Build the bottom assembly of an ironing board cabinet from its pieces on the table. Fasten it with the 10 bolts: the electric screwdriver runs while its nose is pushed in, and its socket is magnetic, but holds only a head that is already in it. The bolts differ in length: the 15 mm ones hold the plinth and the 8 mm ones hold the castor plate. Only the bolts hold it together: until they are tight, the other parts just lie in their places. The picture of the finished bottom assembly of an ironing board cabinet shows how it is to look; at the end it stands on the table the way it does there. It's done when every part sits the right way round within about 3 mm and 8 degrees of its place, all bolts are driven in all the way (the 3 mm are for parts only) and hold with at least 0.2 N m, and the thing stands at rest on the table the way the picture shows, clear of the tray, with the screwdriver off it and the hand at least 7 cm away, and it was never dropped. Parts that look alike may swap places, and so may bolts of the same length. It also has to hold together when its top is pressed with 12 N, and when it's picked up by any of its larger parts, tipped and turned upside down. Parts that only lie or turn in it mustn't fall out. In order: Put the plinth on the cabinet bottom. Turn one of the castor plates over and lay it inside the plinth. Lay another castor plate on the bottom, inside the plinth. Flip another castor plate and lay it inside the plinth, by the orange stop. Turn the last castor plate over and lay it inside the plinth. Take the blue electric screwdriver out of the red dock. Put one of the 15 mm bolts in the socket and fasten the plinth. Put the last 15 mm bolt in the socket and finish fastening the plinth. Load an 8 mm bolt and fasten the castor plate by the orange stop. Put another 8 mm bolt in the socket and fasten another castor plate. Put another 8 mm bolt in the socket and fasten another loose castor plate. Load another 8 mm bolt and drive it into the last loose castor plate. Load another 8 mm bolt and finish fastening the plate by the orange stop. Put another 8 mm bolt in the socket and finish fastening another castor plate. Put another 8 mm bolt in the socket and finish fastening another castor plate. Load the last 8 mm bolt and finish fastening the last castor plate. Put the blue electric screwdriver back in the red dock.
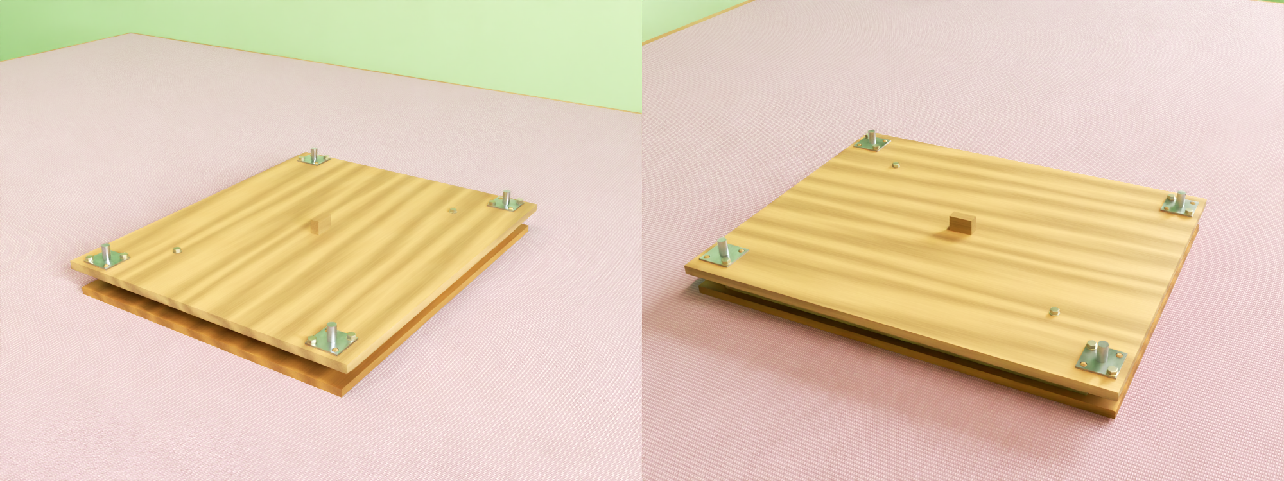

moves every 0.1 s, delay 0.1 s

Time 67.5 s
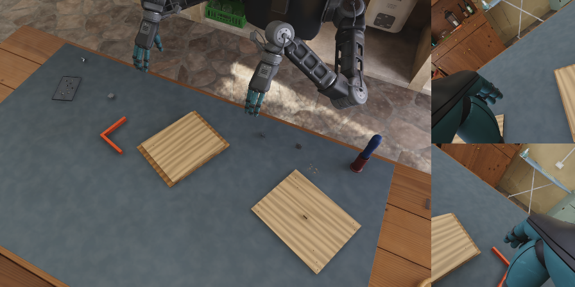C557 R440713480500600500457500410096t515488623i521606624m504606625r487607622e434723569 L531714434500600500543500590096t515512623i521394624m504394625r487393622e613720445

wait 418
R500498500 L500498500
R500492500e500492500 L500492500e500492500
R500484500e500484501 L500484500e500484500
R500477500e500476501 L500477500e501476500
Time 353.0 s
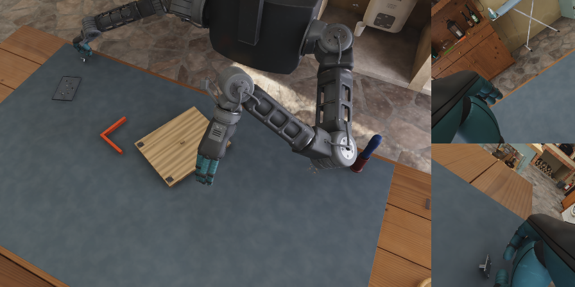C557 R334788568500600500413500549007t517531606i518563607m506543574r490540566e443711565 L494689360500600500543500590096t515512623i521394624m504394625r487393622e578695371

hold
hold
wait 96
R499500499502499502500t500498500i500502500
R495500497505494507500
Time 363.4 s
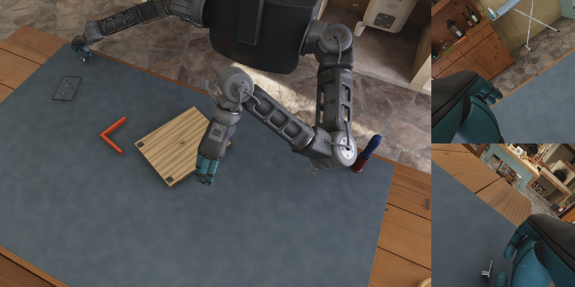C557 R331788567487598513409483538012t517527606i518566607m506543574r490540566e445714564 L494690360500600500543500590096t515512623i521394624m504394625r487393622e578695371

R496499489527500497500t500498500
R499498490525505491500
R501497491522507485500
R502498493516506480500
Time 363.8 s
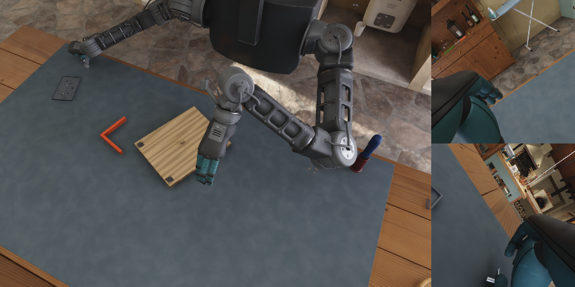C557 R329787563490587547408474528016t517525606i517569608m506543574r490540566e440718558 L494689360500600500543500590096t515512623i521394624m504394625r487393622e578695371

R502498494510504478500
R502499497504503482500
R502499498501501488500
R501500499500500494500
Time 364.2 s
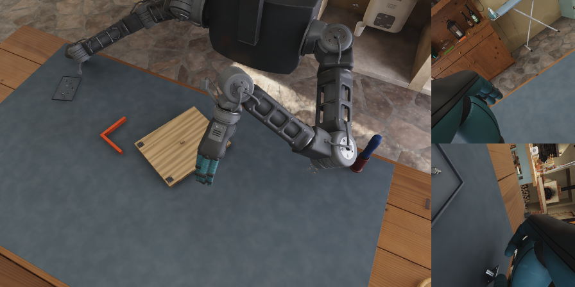C557 R331786562516578561405495531017t517524606i517569608m506543574r490540566e428716551 L494689360500600500543500590096t515512623i521394624m504394625r487393622e578695371

hold
R500500500
hold
hold
hold
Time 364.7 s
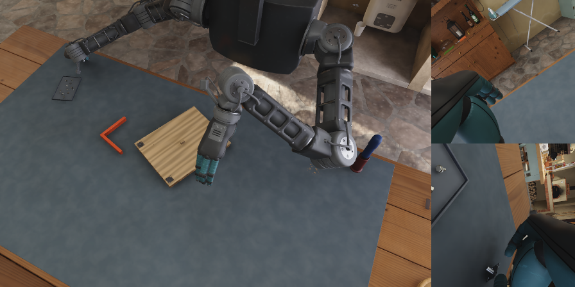C557 R332786561520577561405500531017t517524606i517569608m506543574r490540566e427716550 L494689360500600500543500590096t515512623i521394624m504394625r487393622e578695371

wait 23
R500503500500501500500
R499509500499502500500
R499513501499502500500
R500512504
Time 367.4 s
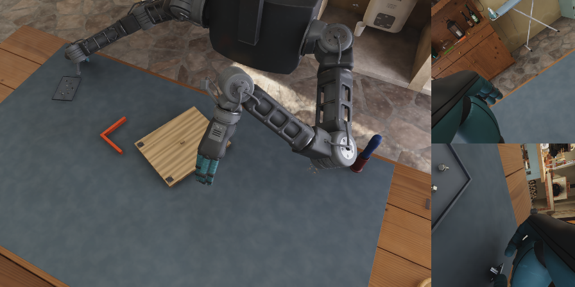C557 R331789561521577560405500533017t517524606i517569608m506543574r490540566e427716549 L494689360500600500543500590096t515512623i521394624m504394625r487393622e578695371

R502509506
R503507507
R502506506
R501503503
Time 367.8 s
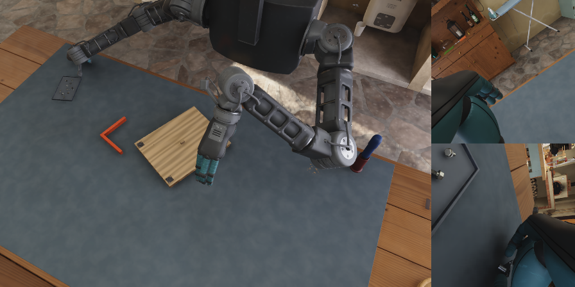C557 R332792564521577560406500533017t517524606i517569608m506543574r490540566e426718548 L494689360500600500543500590096t515512623i521394624m504394625r487393622e578695371

hold
hold
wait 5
R500501500
Rt500501500
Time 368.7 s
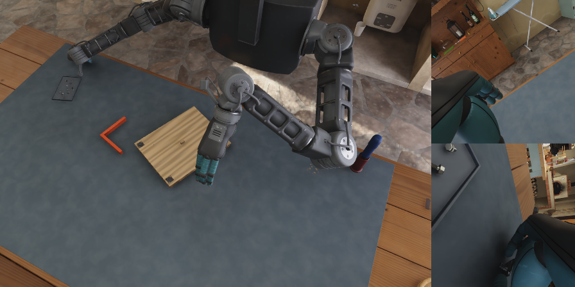C557 R332793564521577560406500533017t517524606i517569608m506543574r490540566e427718548 L494689360500600500543500590096t515512623i521394624m504394625r487393622e578695371

R500501501t500503499i500497499m500500499r500500499
Rm500500497r500500497
hold
Rt500502500i500498500m500500497r500500497
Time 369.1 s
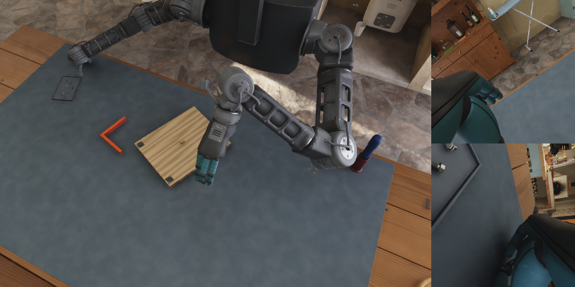C557 R332793564521577560406500533013t517527605i517567607m506543572r490540564e427718548 L494689360500600500543500590096t515512623i521394624m504394625r487393622e578695371

Rm500500497r500500497
Ri500498500m500500497r500500497
R500501500t500502500i500498500m500500497r500501498
Rm500501498
Rt500502500i500498500r500501499
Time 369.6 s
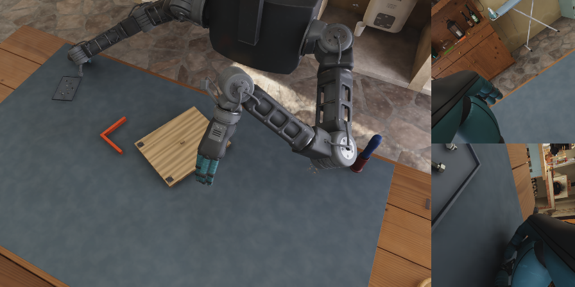C557 R332793564521577560406500533010t517529605i518564607m506543568r490540560e427718548 L494689360500600500543500590096t515512623i521394624m504394625r487393622e578695371

hold
Rt500502500i500498500m500500499
Ri500498500
hold
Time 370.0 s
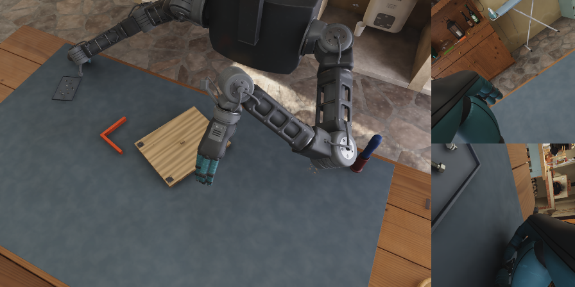C557 R332793564521577560406500533007t517531605i518563607m506544567r490541559e427718548 L494689360500600500543500590096t515512623i521394624m504394625r487393622e578695371

R501501500t501502500i501498500
hold
Ri500498500
Rt500501500
Rt500501500i500498500
Rt500502500i500498500
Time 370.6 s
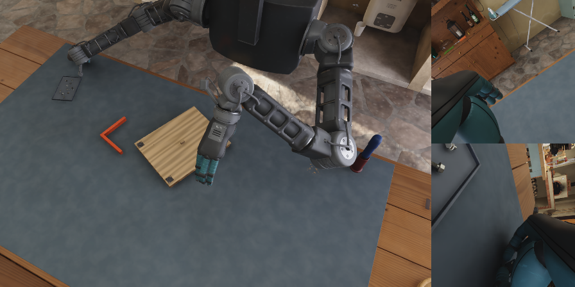C557 R332793564521577560406500533003t518534605i518560607m506544566r490541559e427718548 L494689360500600500543500590096t515512623i521394624m504394625r487393622e578695371

hold
Ri500498500
hold
Ri500498499
Rt500501499
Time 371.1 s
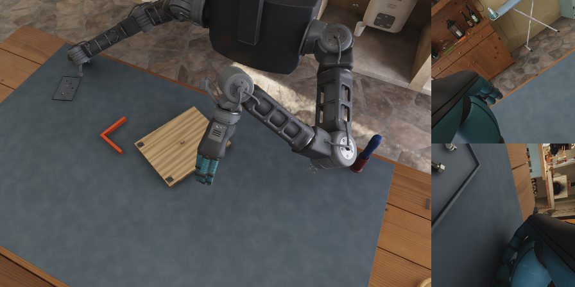C557 R332793564521577560406500533001t518536605i518559607m506544566r490541559e427718548 L494689360500600500543500590096t515512623i521394624m504394625r487393622e578695371

hold
Rt500501500i500498500
R500500499
hold
Rt500501500
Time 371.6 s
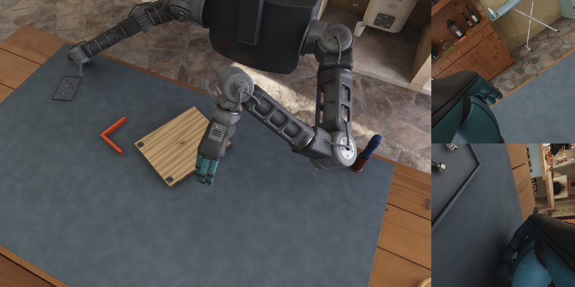C557 R332793564521577560406500533000t518537605i519558607m506544566r490541559e427718548 L494689360500600500543500590096t515512623i521394624m504394625r487393622e578695371

Ri500498500
Rt500501500
Rt500501500
Rt500501500e516532478
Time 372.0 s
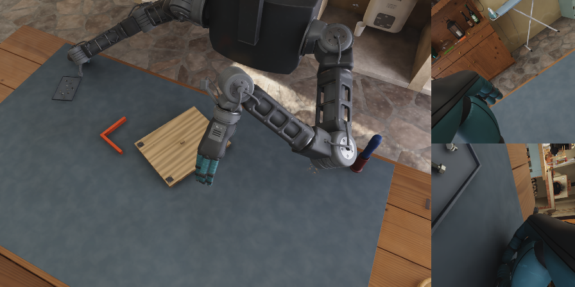C557 R332793564521577560406500533000t518538605i519557607m506544566r490541559e427718547 L494689360500600500543500590096t515512623i521394624m504394625r487393622e578695371

Rt500501500i500498500
Rt500502500
R500498502497500502500
R500496502488500504500
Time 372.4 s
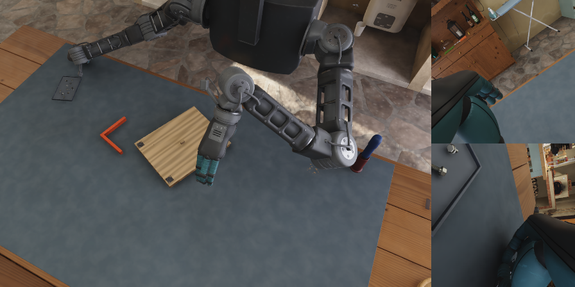C557 R332793564521577560406501533000t518538605i519556607m506544566r490541559e431726542 L494689359500600500543500590096t515512623i521394624m504394625r487393622e578695371

R501494501481500506500t500502499i500498499
R501495502477500508500
R501496502475500509500
R501497502474500509500
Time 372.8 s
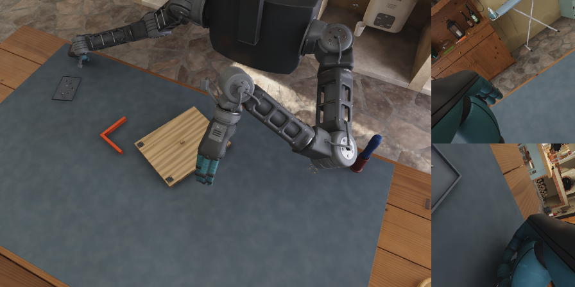C557 R332792564515591540406501533000t518539606i519556607m506544566r490541559e437727547 L494689360500600500543500590096t515512623i521394624m504394625r487393622e578695371

R501497502474500509500
R500498502475500509500t500502499
R500498502475500509500
R500499502474500509500
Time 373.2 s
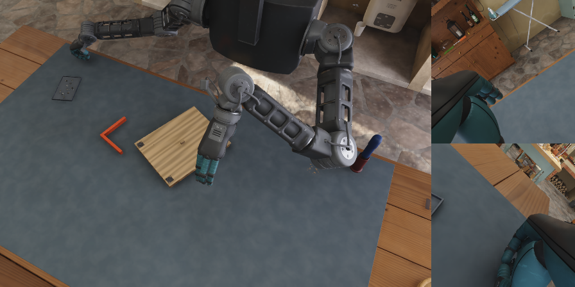C557 R332791563502600504406500533000t517539606i519556607m506544566r490541559e444728550 L494689360500600500543500590096t515512623i521394624m504394625r487393622e578695371

R501500502474500509500
R501500501474500509500
R500500501474501509500
R500501501474501509500
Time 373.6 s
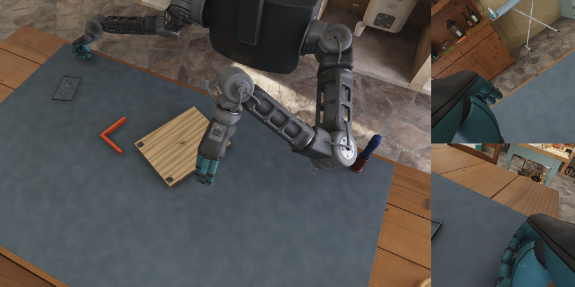C557 R332790563489594468406500533000t517539606i519555607m506544566r490541559e447729550 L494689360500600500543500590096t515512623i521394624m504394625r487393622e578695371

R500502500478500508500
R500504499483500506500t501502499
R500503499489500504500
hold
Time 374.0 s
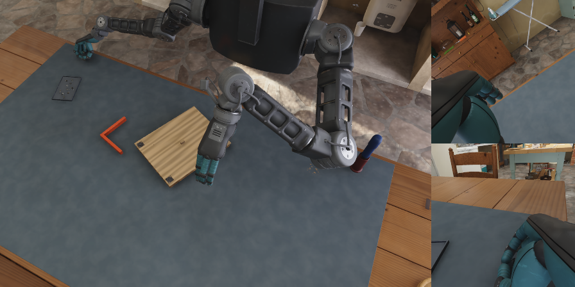C557 R331791562479578441406500534000t517539606i519555607m506544566r490541559e443730547 L494689360500600500543500590096t515512623i521394624m504394625r487393622e578695371

Rt500501500i500499500
Rt499500500i500500501
Rt500498500i500502500
Rt500496500i500504500
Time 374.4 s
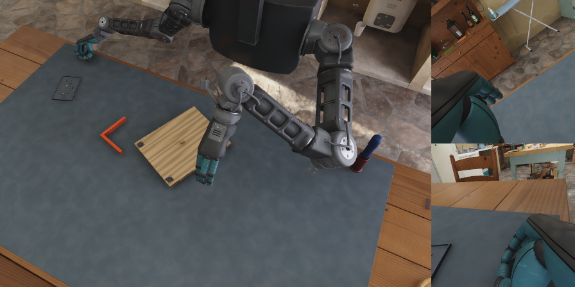C557 R331791562478575438406500534000t517539606i519555608m506544566r490541559e442730546 L494689360500600500543500590096t515512623i521394624m504394625r487393622e578695371

Rt500496500m500500501r500500501
Rt500497500i499503500m500500504r500499503
Rm500500506r500499505
Rt500499501m500500505
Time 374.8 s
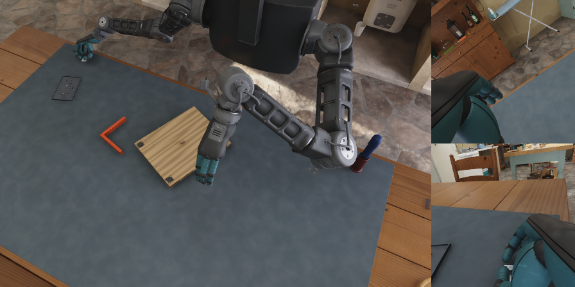C557 R331791562478575438406500534002t517535606i518560608m506544568r490541561e442730546 L494689360500600500543500590096t515512623i521394624m504394625r487393622e578695371

Rt500496501i500503500m500500502r500500503
Rm500500502
hold
Rm500500502r500500501
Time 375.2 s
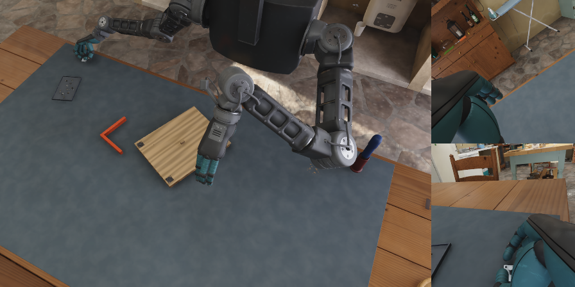C557 R331791562478575438406500534006t517532607i518563608m506544572r490540565e442730546 L494689360500600500543500590096t515512623i521394624m504394625r487393622e578695371

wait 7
R500499500
R500492501501500499500
R500486502504500498500
R500487504512500496500
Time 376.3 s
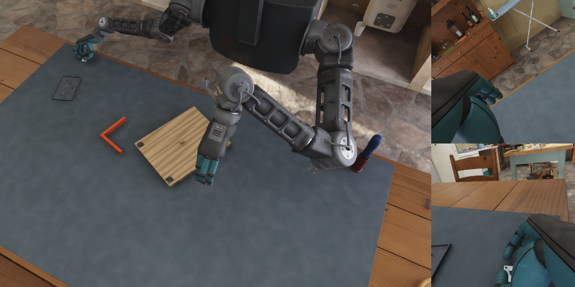C557 R331790562478576438406500534008t517531607i518563608m507544574r490540566e443730546 L494689360500600500543500590096t515512623i521394624m504394625r487393622e578695371

R501493505520500493500
R502497505525500492500
R502500505526500491500
R502502505527500491500
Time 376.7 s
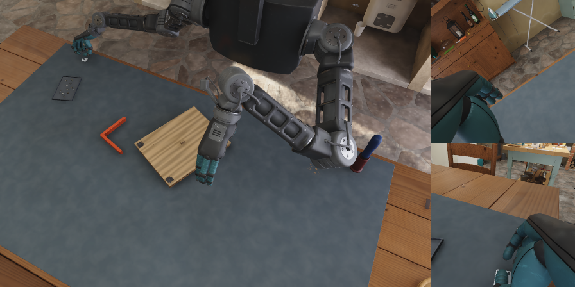C557 R332787564485590459406500534008t517531607i518563608m507544574r490540566e447728552 L494689360500600500543500590096t515512623i521394624m504394625r487393622e578695371

R501502505526499491500
R501501505521500493500
R501500504515500495500
R501500502508500497500
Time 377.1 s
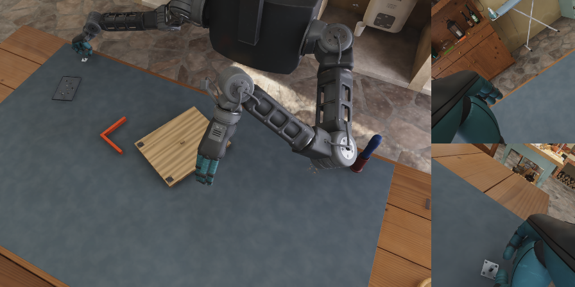C557 R333788568497600493406500533008t517531607i518563608m507544574r490540566e447725555 L494689360500600500543500590096t515512623i521394624m504394625r487393622e578695371

hold
hold
hold
hold
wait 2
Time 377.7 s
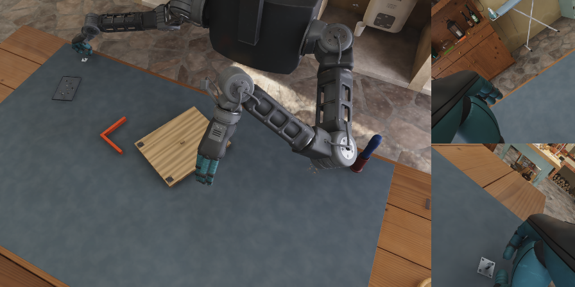C557 R333788569500600500406500533008t517531607i518563608m507544574r490540566e446725555 L494689360500600500543500590096t515512623i521394624m504394625r487393622e578695371

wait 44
R500501500500502500500
R499502499500510500500
R499504496500519500500
R499504494500526500500
R499505495500528500500
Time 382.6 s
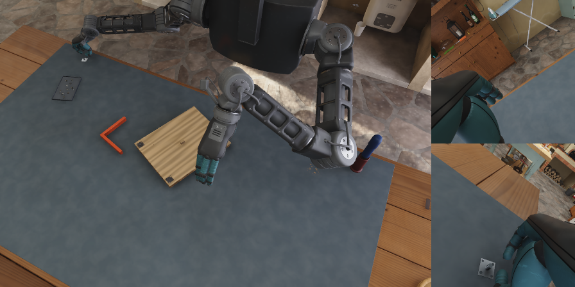C557 R333789568500600499411500546008t517531607i518563608m507544574r490540566e445727552 L494690360500600500543500590096t515512623i521394624m504394625r487393622e578695371

R498505496500529500500
R498505496500528500500
R499506496501523500500
R499508497501516500500
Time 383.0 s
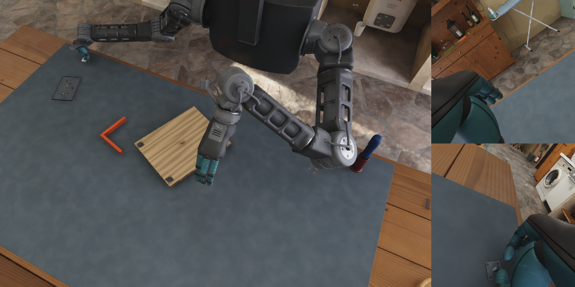C557 R333791566500600498437501577008t517531607i518563608m507544574r490540566e440731543 L494689360500600500543500590096t515512623i521394624m504394625r487393622e578695371

R500509499500508500500
R500509500500503500500t500503500i500498500
Rt500503499i500498499m500500499r500500499
Rt500504498i500496499m500500497r500500497
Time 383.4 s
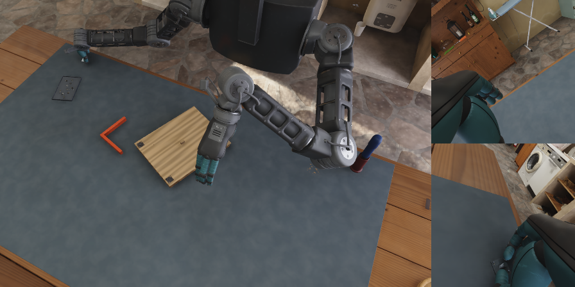C557 R332794565499600499449501586007t517531607i518563608m507544574r490540566e437732539 L494689360500600500543500590096t515512623i521394624m504394625r487393622e578695371

hold
Rm500500497r500500497
Rt500502500i500499500m500500497r500500497
R500500500i500499500m500500497r500500497
